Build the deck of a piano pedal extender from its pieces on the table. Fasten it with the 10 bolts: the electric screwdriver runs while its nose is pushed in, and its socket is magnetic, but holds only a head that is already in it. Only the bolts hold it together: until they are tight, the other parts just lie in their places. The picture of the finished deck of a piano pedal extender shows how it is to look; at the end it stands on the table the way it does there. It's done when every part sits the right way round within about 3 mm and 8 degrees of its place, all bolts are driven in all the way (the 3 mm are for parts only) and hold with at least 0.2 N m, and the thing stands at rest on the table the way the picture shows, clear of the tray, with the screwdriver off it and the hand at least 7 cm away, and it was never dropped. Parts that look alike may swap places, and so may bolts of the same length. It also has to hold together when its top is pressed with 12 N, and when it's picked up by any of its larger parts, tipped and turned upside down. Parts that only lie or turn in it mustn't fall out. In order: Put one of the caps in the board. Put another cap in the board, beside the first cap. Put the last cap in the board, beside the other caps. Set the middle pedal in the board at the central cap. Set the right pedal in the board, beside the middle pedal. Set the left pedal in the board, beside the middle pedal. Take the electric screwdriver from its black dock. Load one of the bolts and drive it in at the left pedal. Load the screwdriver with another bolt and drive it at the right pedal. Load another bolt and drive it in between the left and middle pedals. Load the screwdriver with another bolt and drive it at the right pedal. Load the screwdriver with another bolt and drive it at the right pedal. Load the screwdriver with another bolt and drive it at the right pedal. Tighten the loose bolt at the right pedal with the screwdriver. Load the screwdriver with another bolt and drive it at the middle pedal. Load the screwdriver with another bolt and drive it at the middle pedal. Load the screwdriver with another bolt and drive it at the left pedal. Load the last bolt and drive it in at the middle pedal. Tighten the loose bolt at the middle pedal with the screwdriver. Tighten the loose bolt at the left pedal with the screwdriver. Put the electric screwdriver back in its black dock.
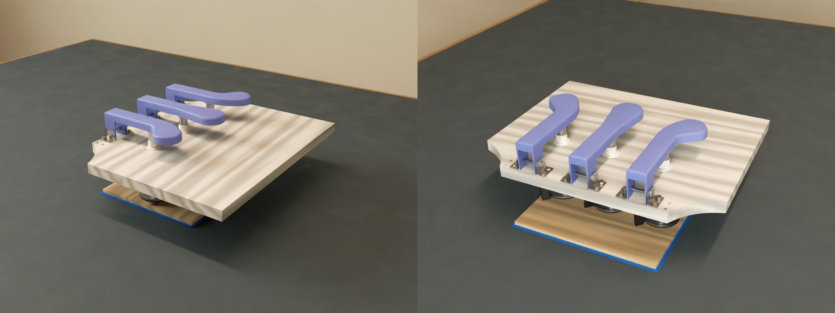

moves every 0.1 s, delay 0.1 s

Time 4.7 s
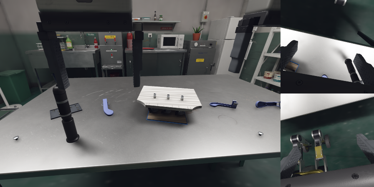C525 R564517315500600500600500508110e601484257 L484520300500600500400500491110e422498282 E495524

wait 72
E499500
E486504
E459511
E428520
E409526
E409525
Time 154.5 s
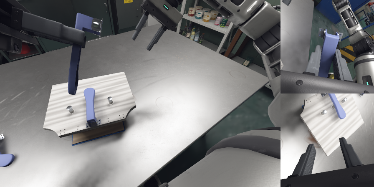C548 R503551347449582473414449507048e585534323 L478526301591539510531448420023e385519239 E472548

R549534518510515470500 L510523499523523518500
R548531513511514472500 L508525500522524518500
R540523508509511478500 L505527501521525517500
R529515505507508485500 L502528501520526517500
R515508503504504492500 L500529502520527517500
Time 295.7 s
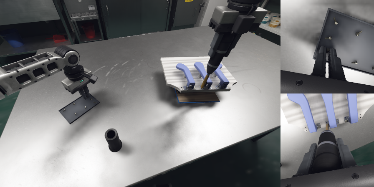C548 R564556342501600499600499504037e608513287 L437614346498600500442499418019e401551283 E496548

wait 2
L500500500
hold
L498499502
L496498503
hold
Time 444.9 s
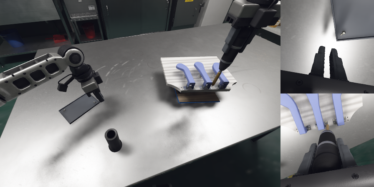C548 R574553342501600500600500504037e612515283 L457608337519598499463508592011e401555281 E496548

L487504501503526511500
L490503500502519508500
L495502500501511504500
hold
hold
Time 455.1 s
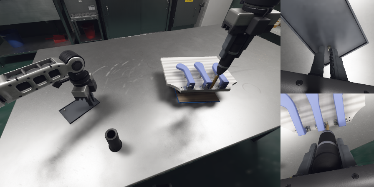C548 R574557342500600500600500504037e613517283 L445615337502600500497500600012e400555281 E496548

R500504500
hold
R500504500
hold
R500504500
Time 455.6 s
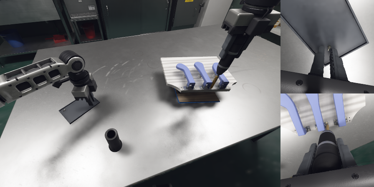C548 R574558342500600500600500504037e613517283 L445615337502600500497500600012e400555281 E496548

hold
R500504500
hold
R500505500
hold
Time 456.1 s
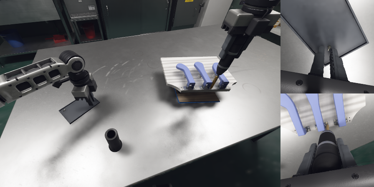C548 R574558342500600500600500504037e613517283 L445615337502600500497500600012e400555281 E496548

hold
hold
hold
hold
hold
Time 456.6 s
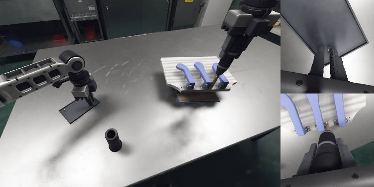C548 R574558342501600500600499504037e613517283 L445615337502600500497500600012e400555281 E496548

hold
hold
hold
hold
hold
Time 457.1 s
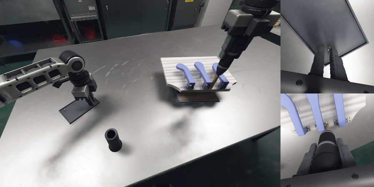C548 R574558342501600500600499504037e613517283 L445615337502600500497500600012e400555281 E496548

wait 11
L500500500
L500499501
hold
L500501501
L500502500
hold
hold
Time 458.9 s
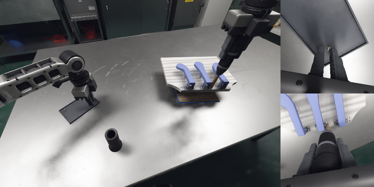C548 R574558342501600500600499504037e613517283 L445615338502600500497500600012e400555281 E496548

hold
hold
hold
hold
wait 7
L500501500500500500488
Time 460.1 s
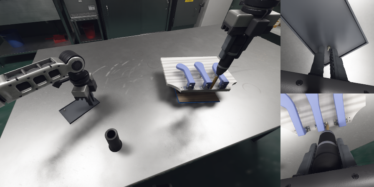C548 R574558342501600500600499504037e613517283 L445615338502600500497500600012e400555281 E496548

hold
hold
hold
hold
hold
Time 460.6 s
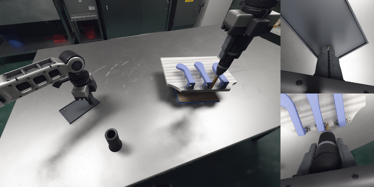C548 R574558342501600500600499504037e613517283 L445615338502600500497500600001e400555281 E496548

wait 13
R501503500 L500500500
R503500497502500501500 L501493500500499500500
R506498493506500503500 L502486500500496499500
R509499486510500507500 L507485500499489495500e498494501
R512501481514500509500 L513490499498482492500
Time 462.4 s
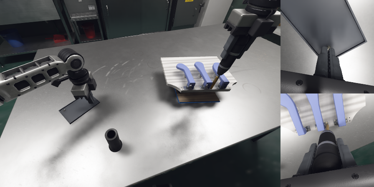C548 R575557341498600504600502504037e615518280 L446612337502600500494500600001e399554281 E496548

R512503479516500509500 L517493499497474489500
R511504481515500509500 L520494499496470487500
R510504485512500508500 L521494500494468486500
R507501489509500506500 L522493500493468486500
R504492493 L522493499492468486500
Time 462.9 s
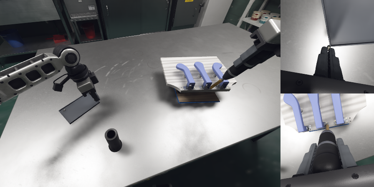C548 R581559331482594530598517507037e628526255 L455607337522597500451512586001e399556280 E496548

R501482498499500500500 L522492498490469486500
R498473503494500496500 L521492499488469485500
R495469508490500494500 L521492500487470485500e499506496
R490467511488500492500e482476543 L521492499485471486500
R485468511488500492500 L521492498484472486500
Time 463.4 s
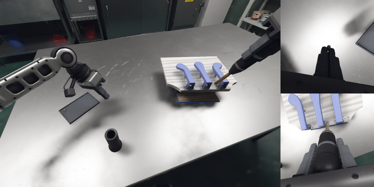C548 R581550331484595525599515506037e626523260 L466603337547588502419542542001e399560277 E496548

R475477509491500494500 L521492498482473485500
R465488506494500496500 L520492499481474485500
R457496504496500497500 L520491499480475485500
R452499503 L520490498479475485500
R449500502498500499500e474487526 L520490498477477485500
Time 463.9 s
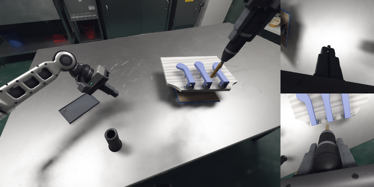C548 R566540335494599510600506505037e614512279 L477598336568574503428567483001e400565275 E496548

R448500501497500499500 L520491499476478485500
R448501502498500499500 L519491499475480485500
R448503502498500499500 L520491498474481485500
R449501501498500498500e462489523 L520491499473482484500
R449499501498500498500 L520491499472484484500
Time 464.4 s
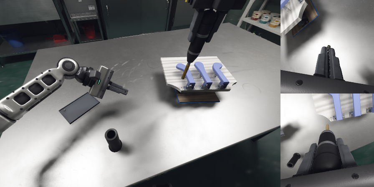C548 R539541336497600506600503504037e598507294 L488594335584554504464562430001e402571273 E496548

R448499502498500499500 L519490499471486484500
R449501503498500499500 L519490499471487485500
R451501502498500499500e455494513 L519491499472489486500e507509498
R456499500498500499500 L517491499474490487500
R467498500 L512493499480493489500
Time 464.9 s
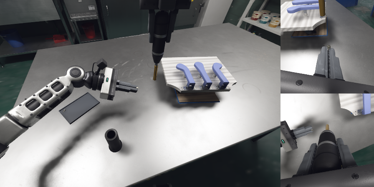C548 R512542337500600501600500504037e574503303 L498589335595531505498521402001e407576271 E496548

R478499500499500500500 L507495499487495493500
R490499500 L503498500494498497500
R497499500500500500500
hold
hold
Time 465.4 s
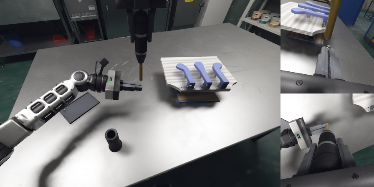C548 R501542337501600500600499504037e564503305 L502587335598521507507500400001e409579271 E496548

hold
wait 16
R501502496
R503507493
R503508494
R501506497 L501499500
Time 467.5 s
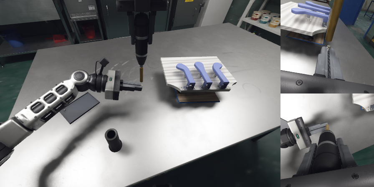C548 R502544336501600500600499504037e565503305 L502587335598521507507500400001e409579271 E496548

R499503499
R500502500
R500504500
R501506500
R500507500
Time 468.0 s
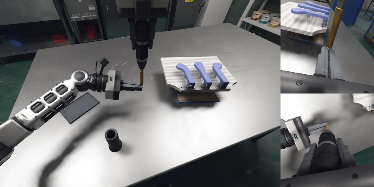C548 R502546335500600500600500504037e566505305 L502587335597521507507500400001e409578271 E496548

R500508501
R500507500
hold
hold
L500496500
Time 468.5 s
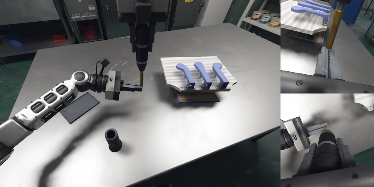C548 R502548335500600500600500504037e567506306 L502587335597522507507500400001e409578271 E496548

R500500500
R500496500
R499497500
R499499500e499496499
hold
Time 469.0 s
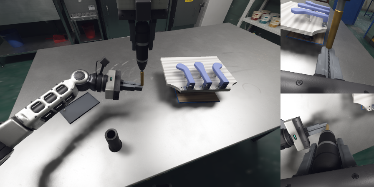C548 R502547336501600500600499504037e566505306 L502586335597521507507500400001e409578271 E496548

hold
hold
hold
hold
hold
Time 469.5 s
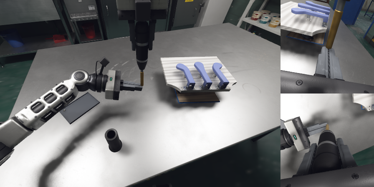C548 R502547336501600500600499504037e566504305 L502587335597521507507500400001e409578271 E496548

hold
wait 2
L500499500500500499500
hold
L500500500500500500515
hold
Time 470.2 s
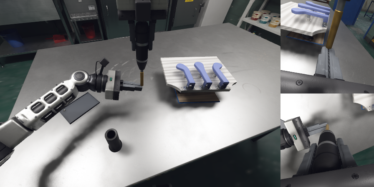C548 R502547336501600500600499504037e566504305 L502587335598521507507500400001e409579271 E496548

L500499499
hold
hold
hold
R500495500 L497501500
R500488500 L491501498
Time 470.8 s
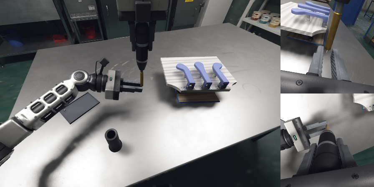C548 R502548336501600500600499504037e566505305 L502586335598521507507500400016e409579271 E496548

R504481500 L480502497499499503494
R512480501 L468507496498499510500
R522484503 L458511496497500517500
R533491506 L450515495495499522500
R543496508 L446518495495498525500
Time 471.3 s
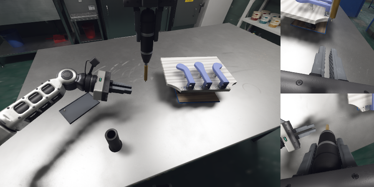C548 R507540336501600500600499504037e569502304 L489589333594534507508498400010e400574268 E496548

R549498509e536503490 L446518495495498527500
R552498509 L447517495495498527500
R554498509 L446516494495498527500
R550500509 L445517493495498527500
R542502508e524505488 L445516494495497527500e488479498
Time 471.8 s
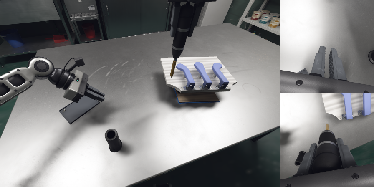C548 R532540341500600500600500504037e588505299 L461599330567574505514494401010e388559265 E496548

R531508506 L445515495496497526500
R517519503 L444514496497497526500
R506527501 L445514496497497526500
R501527501 L448514496497496525500
R501519500 L454511496497497522500
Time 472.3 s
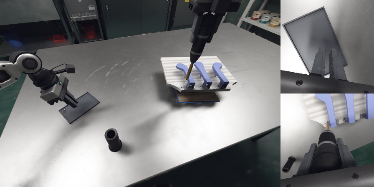C548 R546547344501600500600499504037e597509295 L431606328525597502523496403010e383551263 E496548

R500508500 L466508496498498517500
L479505497499499511500
R499498500 L491502498500499505500
hold
hold
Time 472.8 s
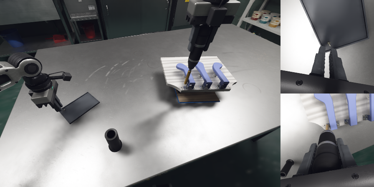C548 R547552344501600500600499504037e598512295 L415610326499600499527500404010e383549262 E496548

hold
hold
hold
L500500500
hold
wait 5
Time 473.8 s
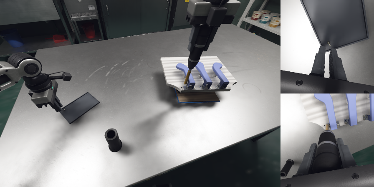C548 R547552344501600500600499504037e598512295 L415610326499600499528500404010e382549262 E496548

hold
hold
hold
hold
hold
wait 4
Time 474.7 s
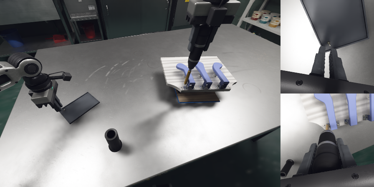C548 R547552344501600500600499504037e598512295 L415610326499600499528500404010e382549262 E496548

hold
hold
hold
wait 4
L501500500500501500500
R501502499 L506502501500504500500
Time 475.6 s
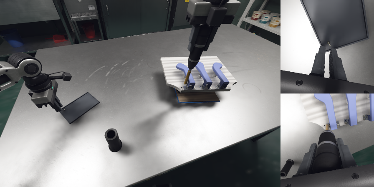C548 R547552344501600500600499504037e598512295 L415610326499600499527500404010e382549262 E496548

R501504499 L512505502500508500500
R501505499 L512507502500508500500
R501503500 L508507502500505500500
L503507501
R501500500 L501507501500501500500
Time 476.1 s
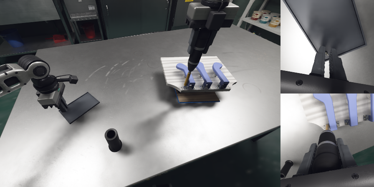C548 R547555344501600500600499504037e598513295 L420613327498600499517500402010e384551265 E496548

R500500500 L500504500
R500501500 L500501500500500500490
hold
R500500500
R500500500
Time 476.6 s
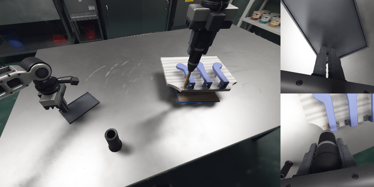C548 R547555344501600499600500504037e599513295 L420614327498600499517500401006e385552265 E496548

hold
R500500500 L504499500
L508498501e502497504
L511499502
L510501502
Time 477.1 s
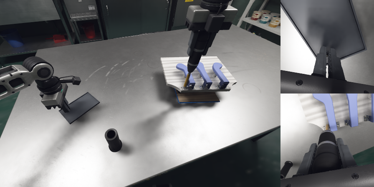C548 R547556344500600499600500504037e599514295 L422614327498600499517500401006e385552266 E496548

L506502501
L502501500500500500514
L500500499500500500507
hold
L500500500
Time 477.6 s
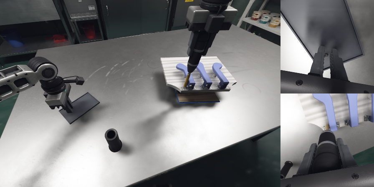C548 R547556344500600499600500504037e599514295 L424615328498600499517500401013e387552268 E496548

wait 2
L500498500
L500493500500499500500
L499487500501497500500
L497490499501493500500
L496495498500489500500
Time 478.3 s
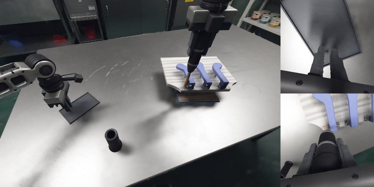C548 R547556344500600499600500504037e599514295 L424611328498600500520500402013e386551267 E496548

L495499497499486500500
L495500498500486500500
L495500498500486500500
L496499498500486500500
L496499497500487500500
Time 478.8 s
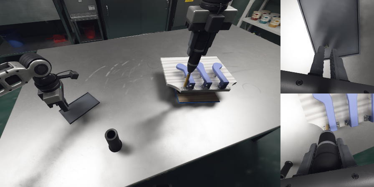C548 R547556344500600499600500504037e599514295 L422611326498600499544500410013e385551266 E496548

L496500497500489500500
L497500499500493500500
L499500500
hold
hold
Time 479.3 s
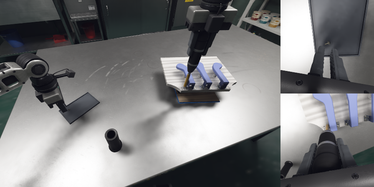C548 R547556344500600499600500504037e599514295 L420611326499600499556500417013e384551264 E496548

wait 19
R500500500 L500498500500502500496
R499503500 L500492500500507500500
R499505500 L500486501500513500500
R500505500 L499481502500521500500
R500505500 L499483503500528500500
